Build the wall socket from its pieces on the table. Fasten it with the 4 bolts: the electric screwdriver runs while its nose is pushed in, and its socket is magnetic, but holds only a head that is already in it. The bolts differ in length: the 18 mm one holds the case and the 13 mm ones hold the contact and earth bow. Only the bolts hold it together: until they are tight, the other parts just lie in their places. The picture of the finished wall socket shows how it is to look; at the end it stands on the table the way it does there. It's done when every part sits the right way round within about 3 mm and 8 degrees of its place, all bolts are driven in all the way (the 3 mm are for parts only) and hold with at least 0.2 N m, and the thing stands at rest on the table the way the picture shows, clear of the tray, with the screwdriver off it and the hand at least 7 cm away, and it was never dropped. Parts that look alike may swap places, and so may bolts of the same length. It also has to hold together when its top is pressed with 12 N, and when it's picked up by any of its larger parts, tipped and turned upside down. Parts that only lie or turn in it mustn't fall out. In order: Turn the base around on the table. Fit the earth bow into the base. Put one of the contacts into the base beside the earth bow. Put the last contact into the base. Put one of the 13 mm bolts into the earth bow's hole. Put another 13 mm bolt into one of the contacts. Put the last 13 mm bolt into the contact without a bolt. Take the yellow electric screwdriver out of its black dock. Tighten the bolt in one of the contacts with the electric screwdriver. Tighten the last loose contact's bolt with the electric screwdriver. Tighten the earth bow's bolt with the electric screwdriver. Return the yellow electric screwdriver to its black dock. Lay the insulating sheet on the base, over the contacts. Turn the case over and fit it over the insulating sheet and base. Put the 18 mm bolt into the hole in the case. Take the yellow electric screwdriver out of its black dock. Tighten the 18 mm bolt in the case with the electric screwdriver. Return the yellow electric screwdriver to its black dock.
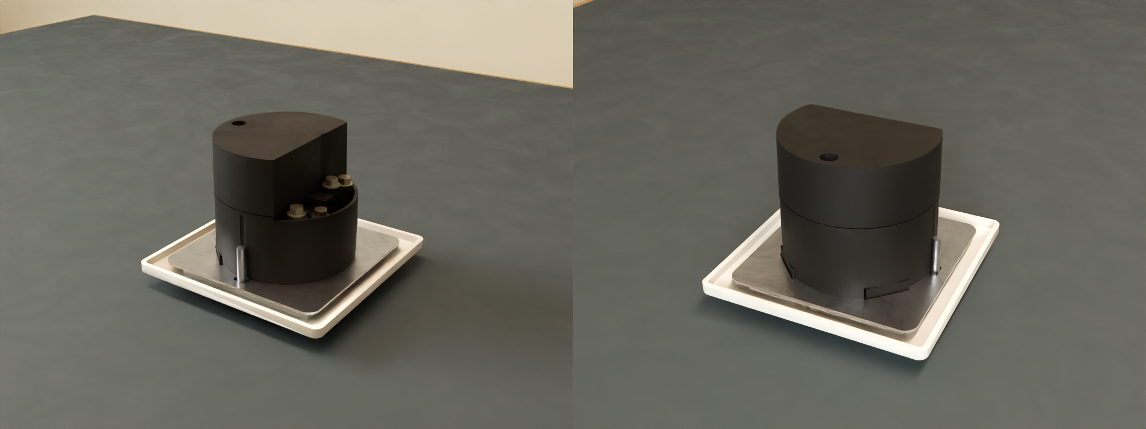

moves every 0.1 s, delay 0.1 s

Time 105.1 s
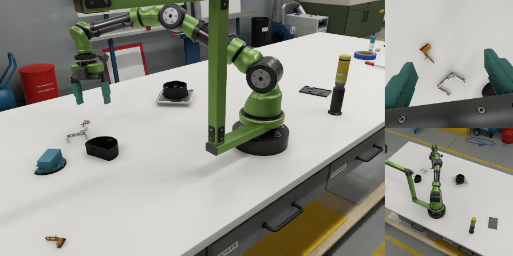C527 R412613511506599484598491484094e483543505

R489513472496467505500
R492509481497477504500
R495506488498486503500
R498503495499494502500
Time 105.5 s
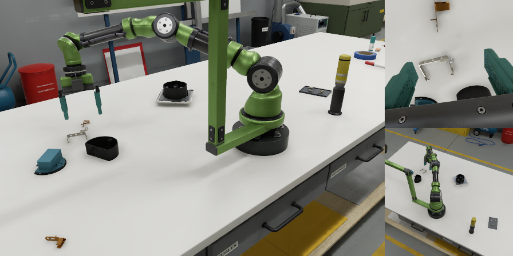C527 R407618499508598482594499534094e479549501

hold
R500500500500500500500
R500500500
hold
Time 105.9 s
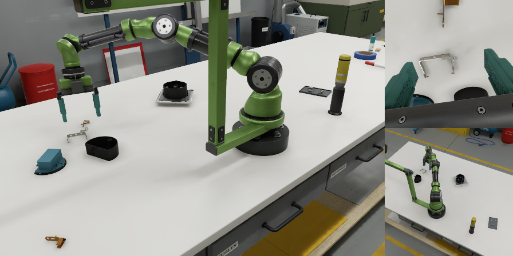C527 R407619498507598481592501539094e479549500

hold
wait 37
R500501500500500500460
R500504499500500500460
R500508499500501500460
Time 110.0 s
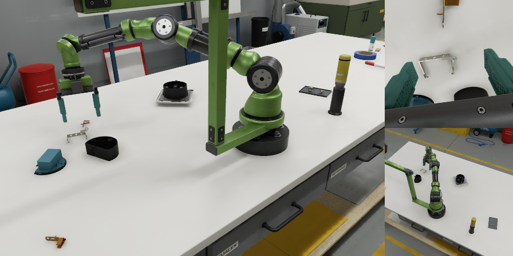C527 R407619498507598482592500539094e479549500

R501514498500501500460
R501519497500501500461
R501519497
R501515498
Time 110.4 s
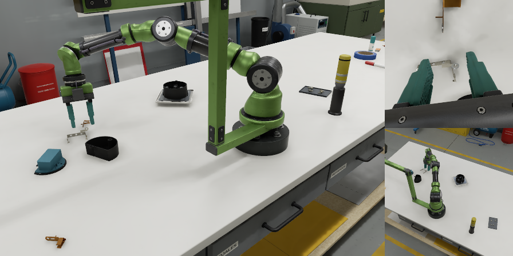C527 R407625497507598481592500538041e478551501

R501509499
R500505499
hold
hold
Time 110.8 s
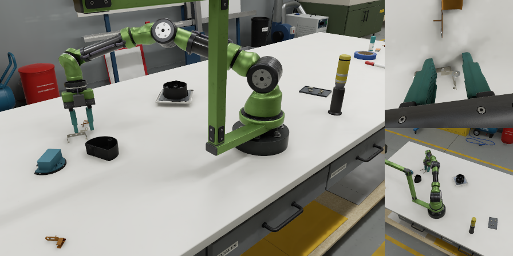C527 R407629496507598481593500538038e478552501

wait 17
R500500500500500500462
hold
hold
hold
hold
hold
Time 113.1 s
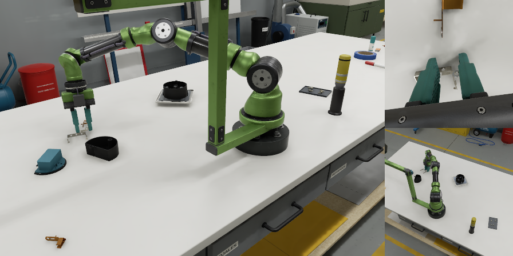C527 R407628496507598481593501538026e478552501

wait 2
R500501499
R500498500
R500495501
R499489503
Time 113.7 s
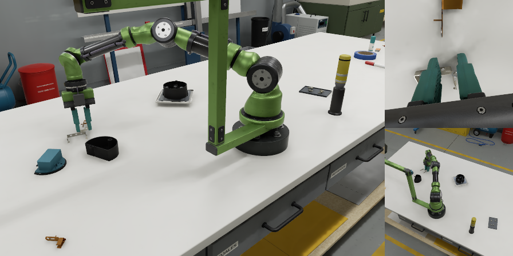C527 R407628496507598481593501538025e478552501

R499487503
R499489502
R499493501
hold
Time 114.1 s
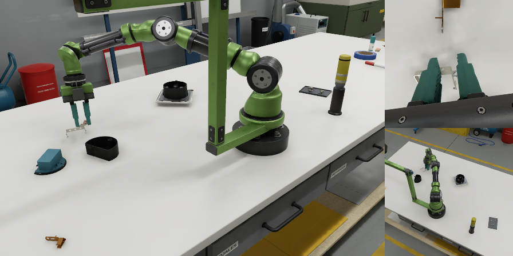C527 R407624497507598481593501538025e478551501

hold
hold
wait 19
R501499501
R504498504502500499500
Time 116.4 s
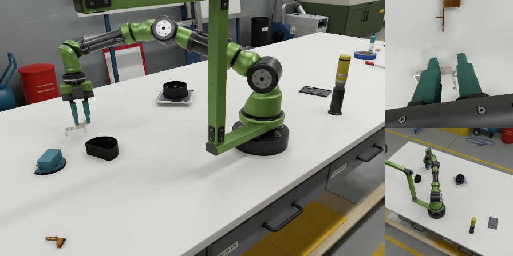C527 R407623497507598481593500538025e478551501

R509496508506501499500
R517494514511503499500
R524491521516505499500
R529489526519505498500
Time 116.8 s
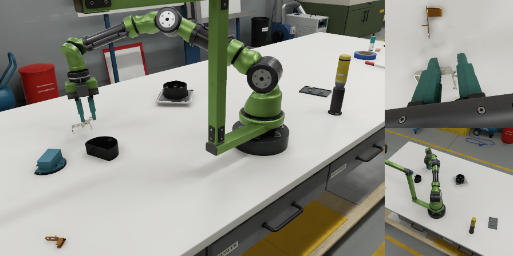C527 R412621502508599493594495535025e481544501

R533489528521505498500
R535490528522506499500
R535490528523506500500
R536489529524506500500
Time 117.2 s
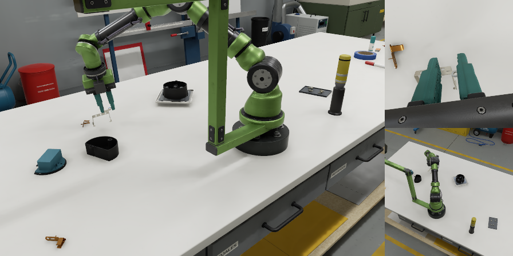C527 R427616514509597524596485523025e490529497

R536489528524506500500
R535491527523505501500
R535492527523505502500
R537492526524505503500
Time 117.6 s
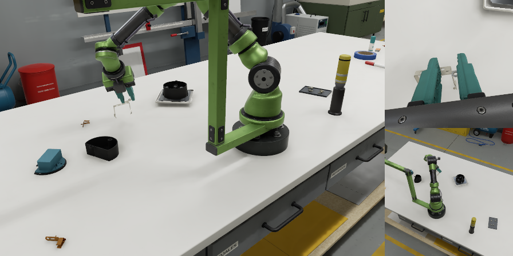C527 R442612526511583555598481509025e497519489

R538492526524504503500
R538492525524503504500
R539493524525503505500
R541494524526503505500
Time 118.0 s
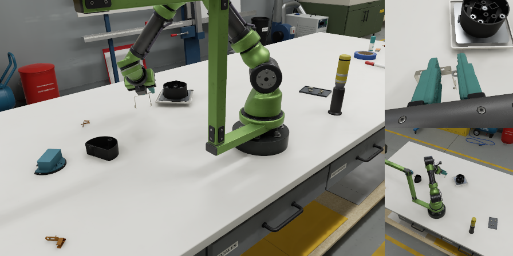C527 R459608537510559580599486498025e501515482

R541495524525503505500
R537496522523502506500
R532497518520501506500
R522498512515500504500
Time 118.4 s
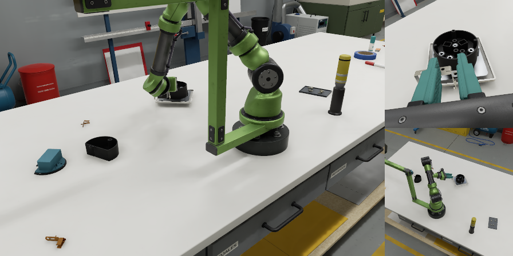C527 R476607547509529595600496492025e497518477

R513499507509500502500
R506500503
hold
R500500500
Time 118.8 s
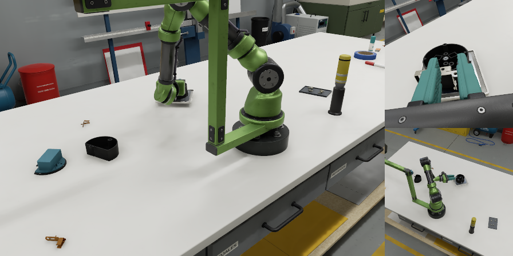C527 R481606550508518598600500492025e492522476

hold
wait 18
R500502500501500500500
R500505500
R500508500501499501500
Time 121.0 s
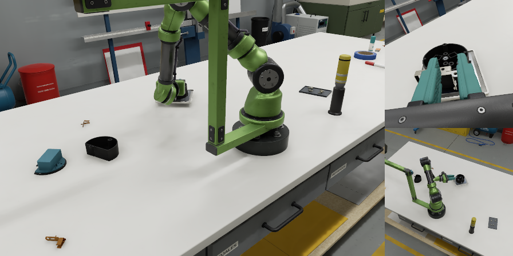C527 R481607550508517598600500491025e491523476

R500508500501498501500
R500506500
R499504500
hold
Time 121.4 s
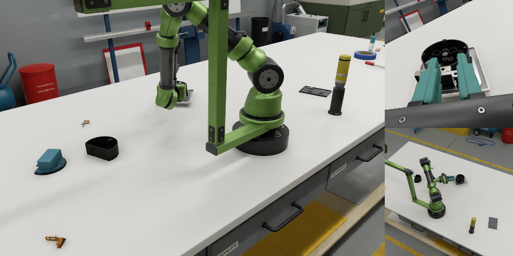C527 R481610550507516598600501493025e489526476

R500501500
hold
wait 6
R500501500
R500503500
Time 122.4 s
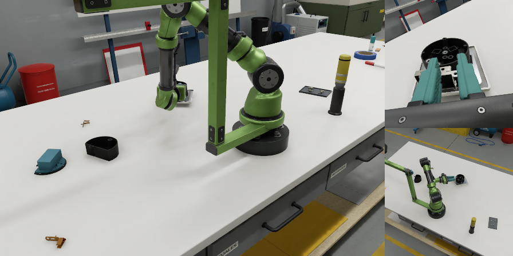C527 R480610550507516598600501493025e488526476

R500504500
R500503500
R500502500
hold
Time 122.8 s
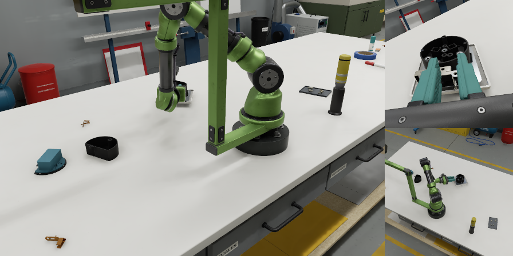C527 R480612550507516598600501493025e487528476

R501501500
hold
R500501500500500500500
hold
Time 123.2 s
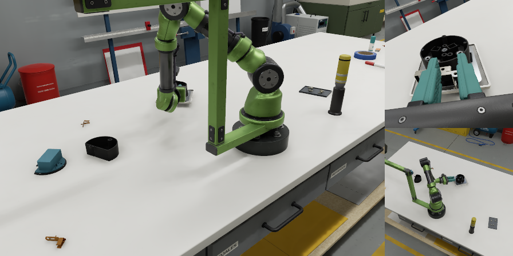C527 R480612550506516599600501494025e487528476

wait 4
R500500500500500500514
R500500500500500500509
hold
hold
hold
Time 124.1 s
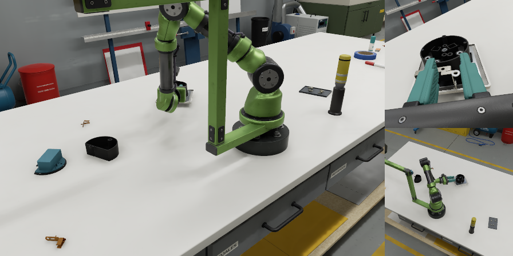C527 R480612550506516599600501494039e487528476

hold
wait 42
R500500499
R500499497
R500497495
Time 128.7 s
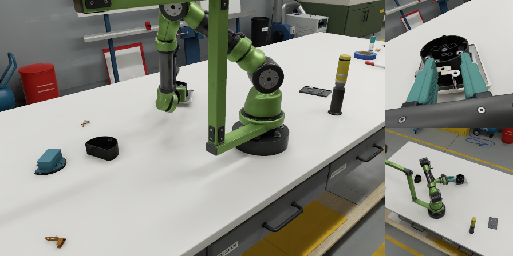C527 R480612550506516599600501494034e487528476

R499495493498501501500
R498493492496503504510
R497492494492506509500
R495492497487510514500
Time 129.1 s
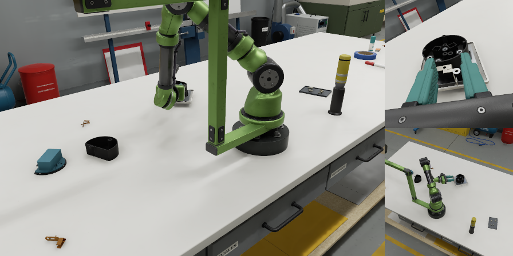C527 R480609547508520598599505491035e490524475

R493493501482515519500
R491494504479519522500
R491495506478522522500
R491496506479524521500
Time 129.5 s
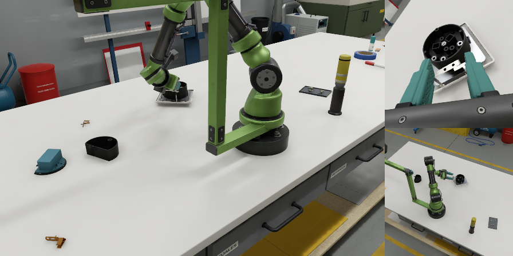C527 R477606547520550584589527462044e502514482

R491498505480526519500
R491499504481528516500
R491499504482529514500
R491501505482530512500
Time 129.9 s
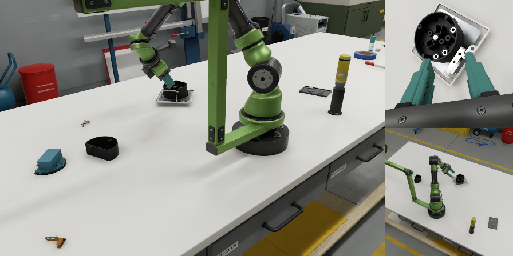C527 R473605550531578554557530424044e508511491

R491502505482532510500
R491503504483531508500
R491504503485528505500
R493504503487524503500
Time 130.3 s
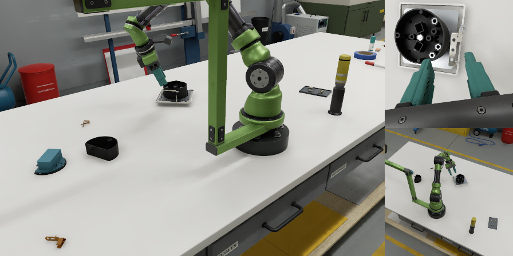C527 R469606552536592516512512401044e505517502

R496503502491516502500
R498502501496509501500
hold
hold
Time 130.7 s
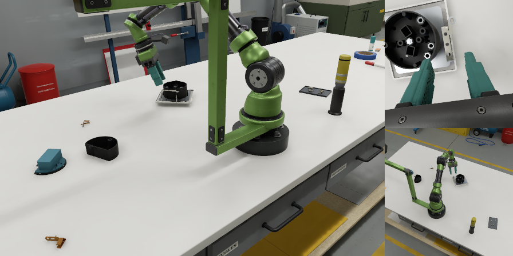C527 R467607552535594498491501400044e502523509

R500500500500500500500
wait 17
R500500500500500500473
R501502500
R502505500
R503508500
R503511499
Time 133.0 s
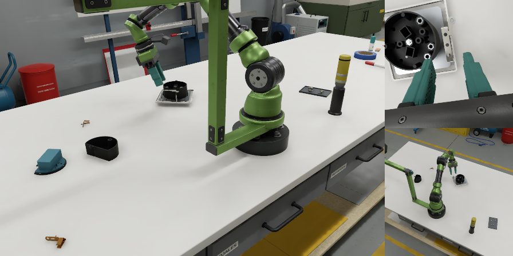C527 R467608552535593498490501400033e502523510

R503511499
R503508500
R503506500
R503506500
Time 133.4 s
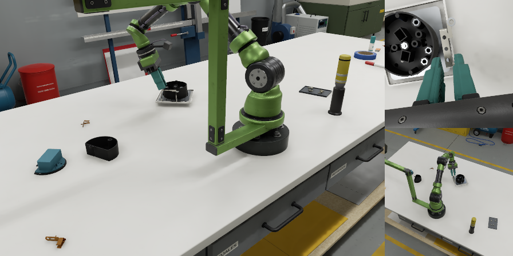C527 R469612552535593498490501400017e502523510

R502505500
R501504500
R501502500
hold
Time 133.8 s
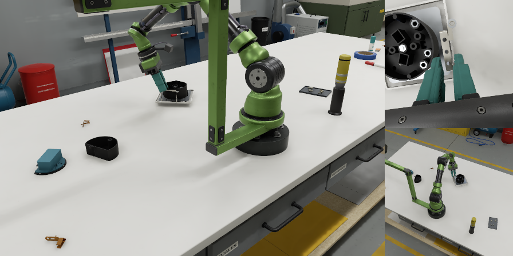C527 R470615552535594498491501400017e502524511

hold
hold
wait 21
R500500500499500500483
hold
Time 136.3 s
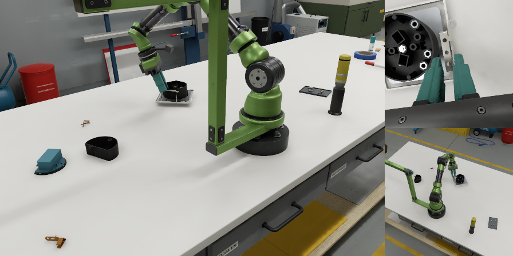C527 R470615552535593497490501400017e502524511

hold
hold
hold
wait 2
R500498500
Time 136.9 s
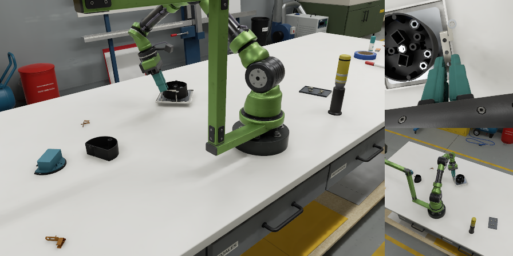C527 R470615552535593497490500400009e502524511

R500495500
R500490500
R500484500
R500479501501501500500
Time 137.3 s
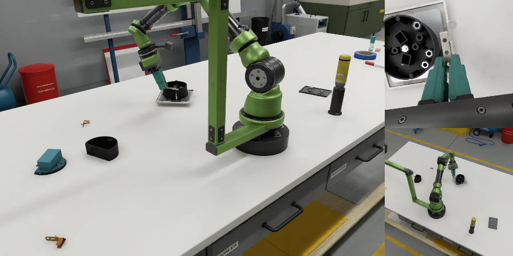C527 R470612552535593497491500400009e503523510

R500476501501503500500
R501477503501509501500
R503481507501516503500
R506486511502524504500
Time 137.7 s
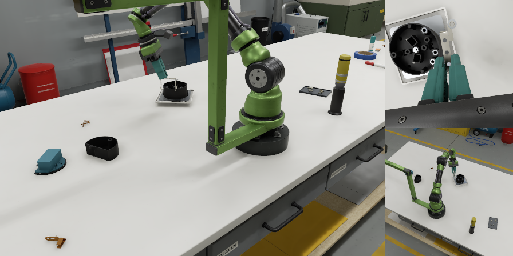C527 R470602553534594495481502402009e505520509

R507490513502531504500
R507495514502535504500
R507497515501536504500
R507499516500537503500
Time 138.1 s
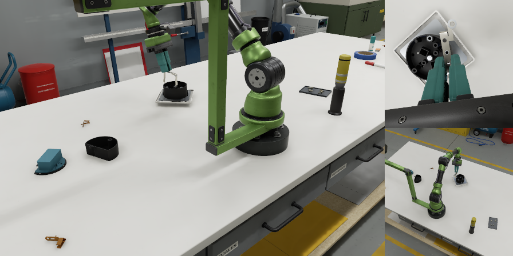C527 R473598558523596484438502421009e508519512

R508500516498537501500
R509502516497537500500
R509503516496537500500
R508504514496534499500
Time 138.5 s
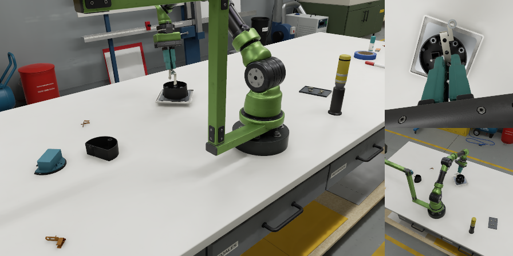C527 R476598565509596472406499467009e510522517

R507505511496529499500
R505505508497521499500
R504504506497513499500
R502502504498507499500
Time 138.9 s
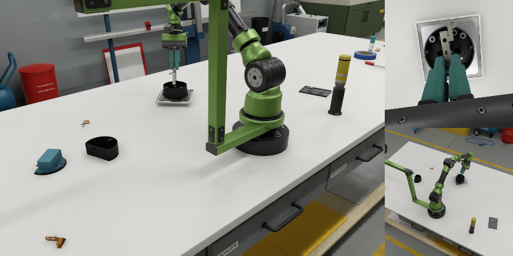C527 R479600570498594465400500505009e512525522

hold
hold
hold
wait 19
R500502500
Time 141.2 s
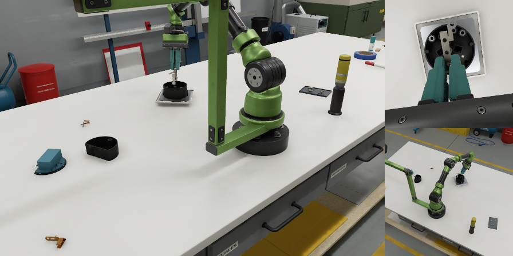C527 R479601571497593464400501509009e512526523

R500504500
R499507500500500499500
R499509500500500497500
R499509500500500495500
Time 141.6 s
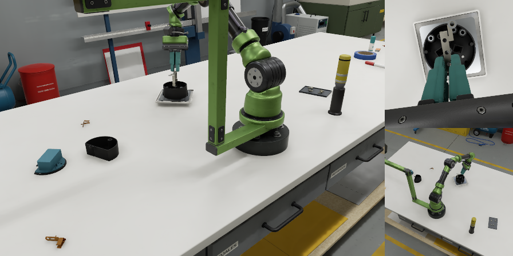C527 R479603571498593464400502509009e511526524

R498508500500500493500
R497507500499500491500
R497506501499500491500
R498505501499500494500
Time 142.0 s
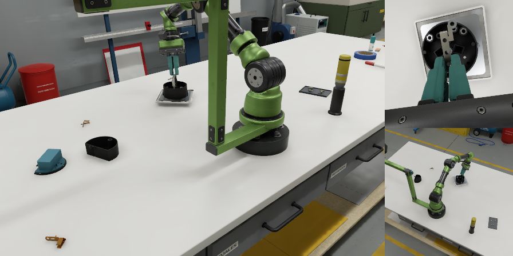C527 R478606571509593464401513509009e507531525

R499503500500500497500
R500501500500500498500
R500500500
hold
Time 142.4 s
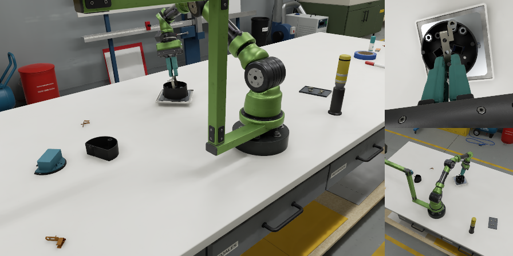C527 R478607571514592463402518509009e505534526

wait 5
R500501500
hold
R500502500
R500503500
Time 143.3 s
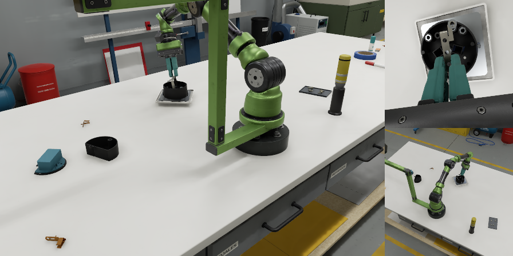C527 R478608571514592463402518509009e505534526

R500503500
R500503500
hold
R499501500
